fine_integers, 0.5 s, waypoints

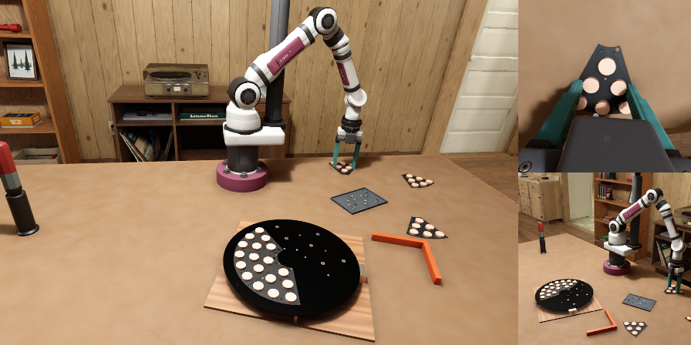R -61 383 15, 0 1 -100, -28 -96 -1, 57. Camera 951 -117 520, -88 16 -46, 16 99 4
-6064,38252,1458,-31042,4420,-32,5666

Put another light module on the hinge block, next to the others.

-5555,38070,4322,-31028,4546,-47,4641
